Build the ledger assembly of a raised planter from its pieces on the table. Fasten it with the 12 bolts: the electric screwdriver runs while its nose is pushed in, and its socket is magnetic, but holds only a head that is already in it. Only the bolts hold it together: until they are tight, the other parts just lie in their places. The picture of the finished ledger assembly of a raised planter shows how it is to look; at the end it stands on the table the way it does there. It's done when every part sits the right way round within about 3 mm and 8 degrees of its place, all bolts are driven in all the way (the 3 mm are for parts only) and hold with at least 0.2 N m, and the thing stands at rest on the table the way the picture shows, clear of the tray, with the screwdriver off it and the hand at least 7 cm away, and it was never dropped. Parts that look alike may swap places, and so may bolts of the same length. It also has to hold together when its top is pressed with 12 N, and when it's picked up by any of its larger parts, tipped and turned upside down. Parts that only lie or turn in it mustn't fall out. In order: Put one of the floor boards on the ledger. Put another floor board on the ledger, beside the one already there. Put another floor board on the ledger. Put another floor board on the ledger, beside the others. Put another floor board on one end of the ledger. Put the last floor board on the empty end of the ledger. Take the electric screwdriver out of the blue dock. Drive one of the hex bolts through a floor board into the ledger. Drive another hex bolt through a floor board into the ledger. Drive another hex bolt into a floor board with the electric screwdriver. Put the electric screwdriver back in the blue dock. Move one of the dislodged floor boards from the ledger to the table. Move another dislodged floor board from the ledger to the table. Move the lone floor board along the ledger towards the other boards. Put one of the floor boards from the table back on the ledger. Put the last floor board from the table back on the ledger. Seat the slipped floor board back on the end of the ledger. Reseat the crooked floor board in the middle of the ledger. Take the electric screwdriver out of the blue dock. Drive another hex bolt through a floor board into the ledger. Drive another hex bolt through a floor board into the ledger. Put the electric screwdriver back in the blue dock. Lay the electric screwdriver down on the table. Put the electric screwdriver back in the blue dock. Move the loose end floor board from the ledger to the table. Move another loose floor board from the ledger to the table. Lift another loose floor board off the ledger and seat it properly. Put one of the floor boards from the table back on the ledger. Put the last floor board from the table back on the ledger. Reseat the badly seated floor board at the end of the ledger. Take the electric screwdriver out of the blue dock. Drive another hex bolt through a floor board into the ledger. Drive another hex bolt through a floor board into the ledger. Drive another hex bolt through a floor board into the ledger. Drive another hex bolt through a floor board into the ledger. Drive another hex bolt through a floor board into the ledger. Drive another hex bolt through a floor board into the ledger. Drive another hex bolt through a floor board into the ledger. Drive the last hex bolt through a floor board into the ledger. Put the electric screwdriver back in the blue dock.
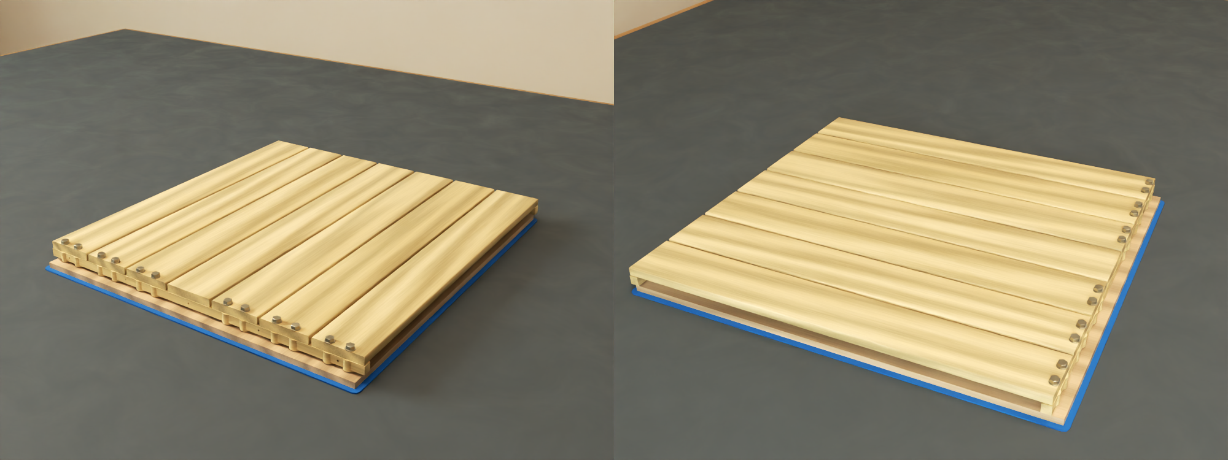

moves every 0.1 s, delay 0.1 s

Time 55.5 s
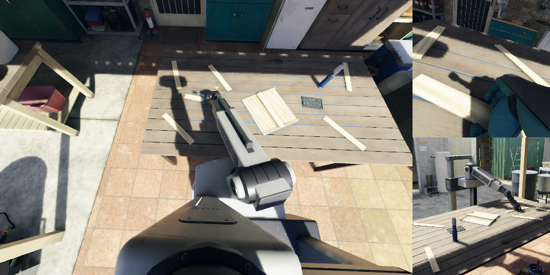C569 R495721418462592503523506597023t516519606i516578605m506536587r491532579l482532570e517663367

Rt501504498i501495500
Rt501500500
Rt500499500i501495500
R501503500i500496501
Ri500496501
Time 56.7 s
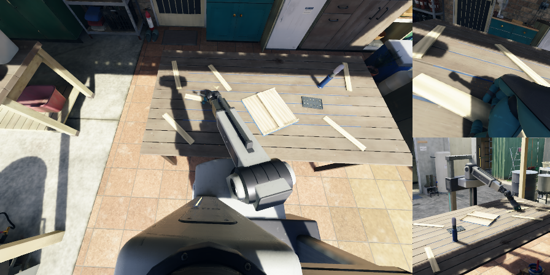C569 R495721418462592503523507597016t517522605i517572604m506534581r492530574l483531565e517663367

R501503500i501493498m500499496r500499496
Rt500508497i501492498m500499496r500499496l501500497
Rt500509497m500499496r500499496l501500497
Rm500499496r500499496l501500497
Rm500499496r500499496l501500497
Rm500500497r500500496l500500498
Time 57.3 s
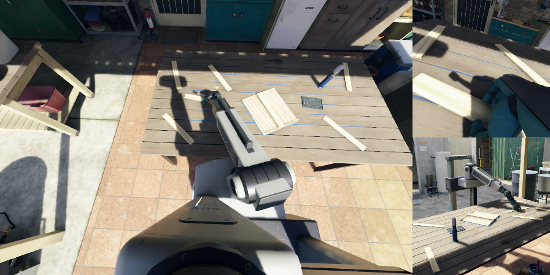C569 R496721418462592503523507597014t517522605i518571604m507532574r492528567l484530559e517663367

R501500500m500500497r500500496l500500498
R502496500
R502493501m500501498r500500497l500501499
R501492501t500509497i501492498m500501498
R501489501i502491497
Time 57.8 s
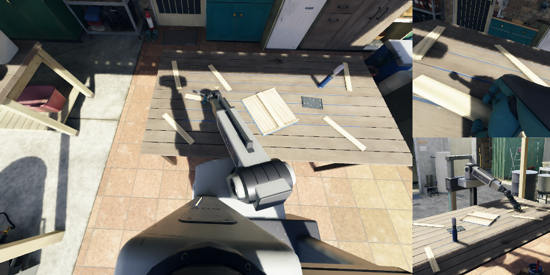C569 R496718418462592502523507597013t517523604i517571605m507533570r492528564l483531556e518661367

R500486502
R501485501
R502485501
R502489501
Rt501509497
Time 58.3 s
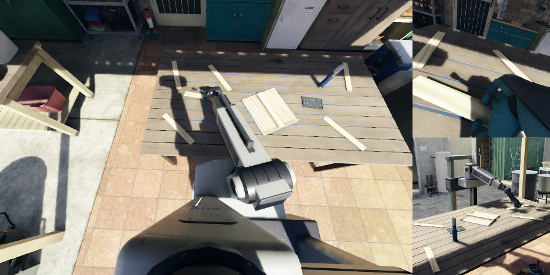C569 R496711418462592502523507597013t517524605i518571605m507533570r492528564l483531556e518655367

hold
hold
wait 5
Ri501490496
hold
hold
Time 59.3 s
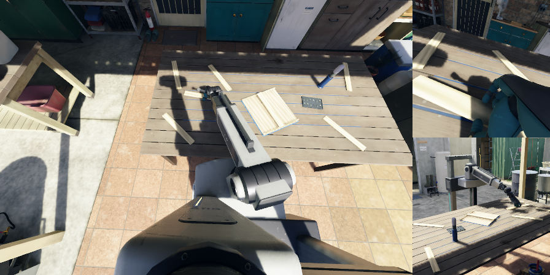C569 R496711418462592502523507597013t517524605i518571605m507533570r492528564l483531556e518655367

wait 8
Rt501508498
hold
hold
Rt500509497
Ri501491496
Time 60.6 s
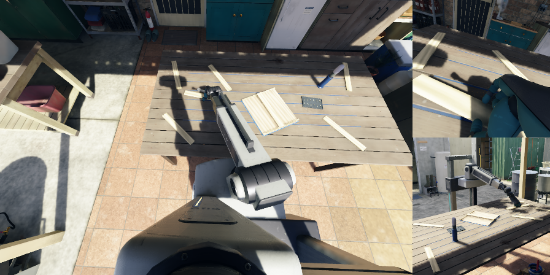C569 R496711418462592502523507597013t518523605i518570605m507533570r492528564l483531556e518655367

hold
hold
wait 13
R502498501
R509495502500501500500
R518493503500502500500
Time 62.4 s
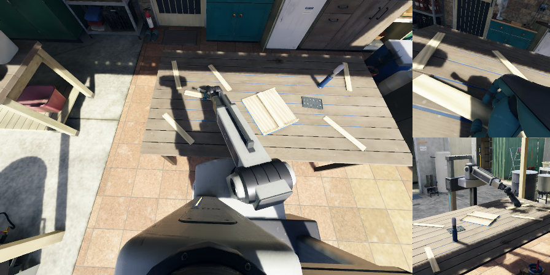C569 R497710418462592503524507597013t518523605i518570605m507533570r492528564l483531556e519654367

R528492505500505500500
R536492507499508500500
R544493507499510500500
R549495506499510500500
R552497506500510500500
